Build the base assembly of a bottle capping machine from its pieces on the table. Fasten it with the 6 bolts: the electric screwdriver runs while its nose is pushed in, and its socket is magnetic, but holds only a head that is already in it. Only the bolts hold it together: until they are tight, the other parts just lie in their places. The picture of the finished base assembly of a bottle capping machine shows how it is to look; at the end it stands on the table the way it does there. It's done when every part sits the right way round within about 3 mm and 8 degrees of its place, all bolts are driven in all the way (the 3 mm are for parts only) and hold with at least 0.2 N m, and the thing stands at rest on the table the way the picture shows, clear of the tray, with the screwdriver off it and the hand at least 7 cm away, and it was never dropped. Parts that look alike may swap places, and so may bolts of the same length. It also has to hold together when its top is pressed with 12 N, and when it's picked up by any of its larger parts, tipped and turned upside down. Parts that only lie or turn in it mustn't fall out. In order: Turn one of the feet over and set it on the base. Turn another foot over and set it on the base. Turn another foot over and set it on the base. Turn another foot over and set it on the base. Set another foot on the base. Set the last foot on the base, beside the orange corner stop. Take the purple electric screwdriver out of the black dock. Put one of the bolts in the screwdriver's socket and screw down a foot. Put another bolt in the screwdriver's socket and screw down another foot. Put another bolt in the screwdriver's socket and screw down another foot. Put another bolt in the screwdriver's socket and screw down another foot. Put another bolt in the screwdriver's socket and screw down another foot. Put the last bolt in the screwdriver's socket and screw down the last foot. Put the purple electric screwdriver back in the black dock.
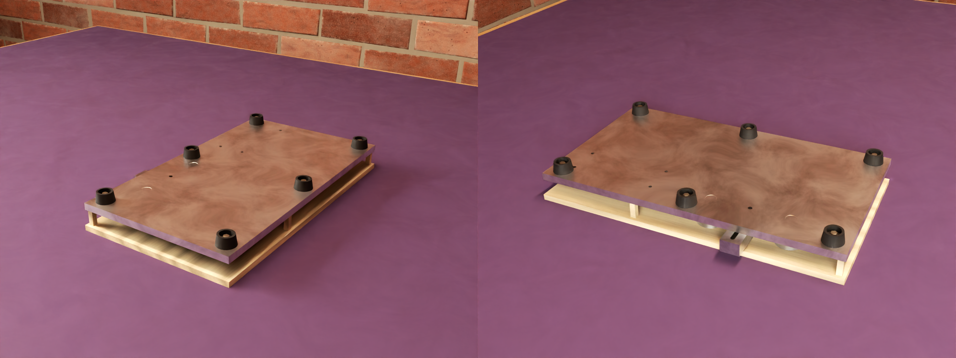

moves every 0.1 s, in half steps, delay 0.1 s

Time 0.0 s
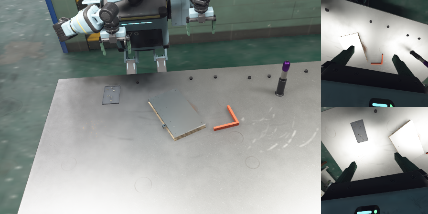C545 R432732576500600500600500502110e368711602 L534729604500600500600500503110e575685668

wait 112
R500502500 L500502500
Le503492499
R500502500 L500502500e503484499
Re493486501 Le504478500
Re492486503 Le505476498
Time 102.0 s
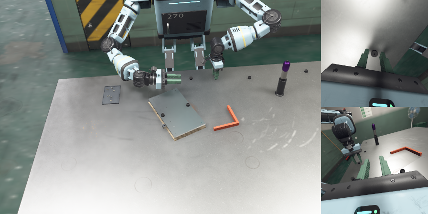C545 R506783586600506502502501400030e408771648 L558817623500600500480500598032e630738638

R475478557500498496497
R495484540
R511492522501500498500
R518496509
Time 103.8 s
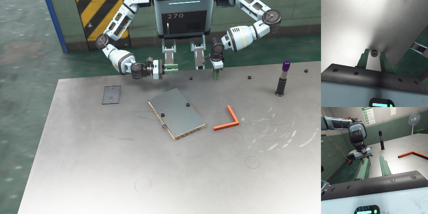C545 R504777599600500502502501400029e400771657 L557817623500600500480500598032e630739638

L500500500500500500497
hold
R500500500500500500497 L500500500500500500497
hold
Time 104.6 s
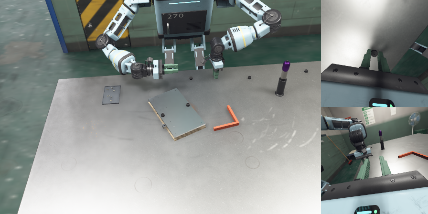C545 R504777599600500502502501400029e400771657 L558817623500600500480500598020e630738638

R500500500500500500503
hold
hold
R500500500500500500497
hold
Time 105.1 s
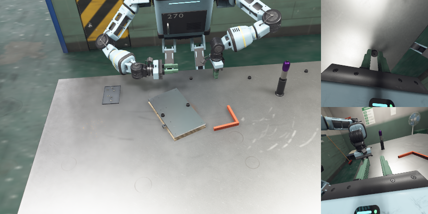C545 R504777599600500502502501400032e400771657 L558817623500600500480500598019e630738638

hold
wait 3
R500500500500500500503
hold
R500500500500500500497
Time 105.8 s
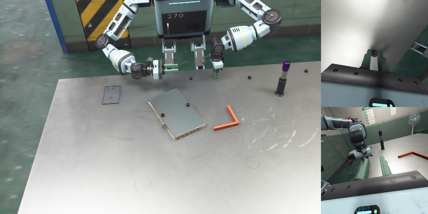C545 R504777599600500502502501400030e400771657 L558817623500600500480500598019e630738638

hold
hold
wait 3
R507500499500500500503 L500496500
R519500498 L500488500
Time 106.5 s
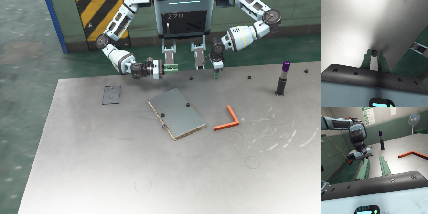C545 R504777599600500502502501400029e400771657 L558817623500600500480500598019e630738638

R534500500500500500497 L500474500
R545502501 L500460500
R546502501 L490450493
R540500501 L479446480e484468483
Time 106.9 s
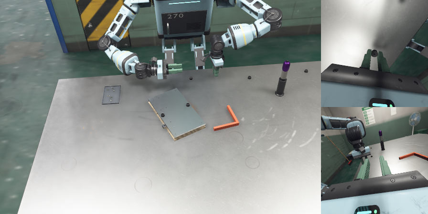C545 R511778599600500502502501400029e404773654 L558811623500600500480500598019e631736638

R527500500 L467448467500500504500
R517500502 L457452457500500509500
R509500500500500500503 L453460460499504524500
L453466465499506542500
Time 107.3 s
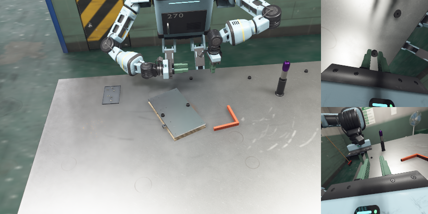C545 R518778599600500502502501400029e407774652 L551800617497600500480499598019e626730634

R502500501499500502497 L457474471497506557500
L459476474496506565500
L463476476495506571500e551538553
L463474476494506573500
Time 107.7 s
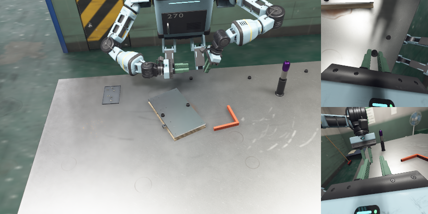C545 R518777599600501502502500400029e408774651 L541793610458591499486494599019e634735641

L464470474492504572500
L465466475490504571500
L469466477490504571500
R500500500501500498503 L469466477490502571500
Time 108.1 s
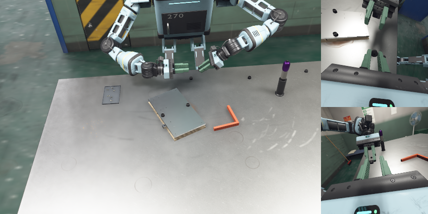C545 R518777599600501502502500400029e407774651 L532786604417556498494495600019e640747651

L470470480491502565500
R500500500500500500497 L471474483493500557500
L471480487494500542500
L470490493497500523500
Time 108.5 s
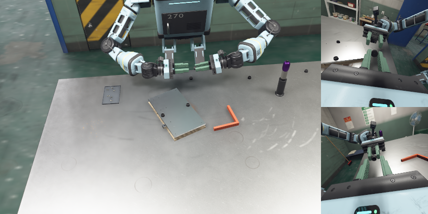C545 R518778599600500502502500400029e408774651 L526779600401512497497499600019e633768658

L472496497499500511500
L479498501
L488500501
R500500500500500500503
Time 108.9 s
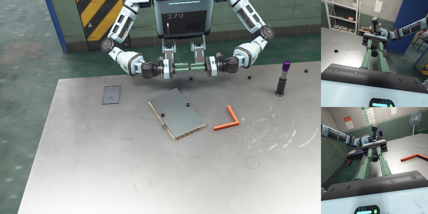C545 R518777599600501502502500400029e408774651 L520777599400500497497500600019e627774657

hold
R500500500500500500497
hold
hold
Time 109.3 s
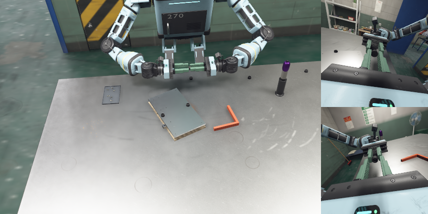C545 R518777599600501502502500400029e408774651 L520777599400500497497500600019e627774657

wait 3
R500500500500500500503
hold
R500500500500500500497
hold
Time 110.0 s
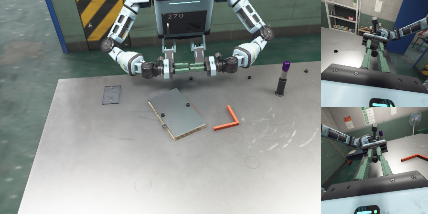C545 R518777599600501502502500400030e408774651 L520778599400500497497500600019e627774657

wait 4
R500500500500500500503
hold
hold
R503500499500500500497
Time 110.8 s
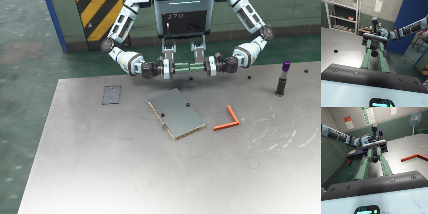C545 R518777599600501502502500400032e408774651 L520778599400500497497500600019e627774657

R508500497
R510502498
R509502500
R509500500
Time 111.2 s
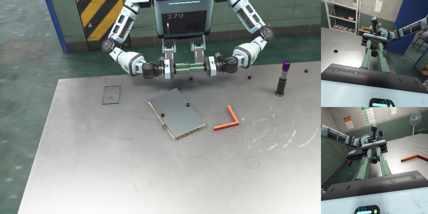C545 R520778599600500502502500400029e409775651 L520778599400500497497500600019e627774657

R509500500
R498500499500500500503
hold
R497500501500500500497
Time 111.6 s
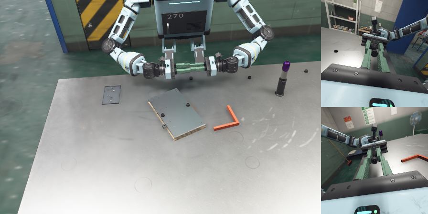C545 R520778599600500503503500400032e409775650 L520778599400500497497500600019e627774657

hold
hold
hold
R500500500500500500497
hold
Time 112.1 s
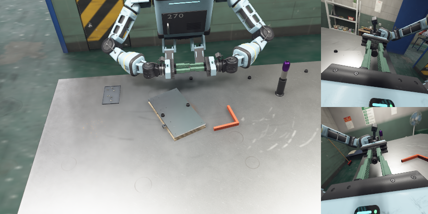C545 R520778599600500503503500400030e409775650 L520778599400500497497500600019e627774657

R500500500500500500497
hold
R500500500500500500497
hold
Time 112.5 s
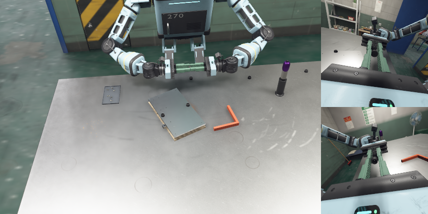C545 R520778599600500503503500400024e409775650 L520777599400500497497500600019e627774657

R500500500500500500497
hold
R500500500500500500497
hold
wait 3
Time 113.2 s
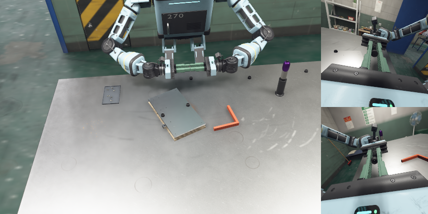C545 R520778599600500503503500400018e409775650 L520778599400500497497500600019e627774657

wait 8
L500500500500500500513
hold
hold
hold
hold
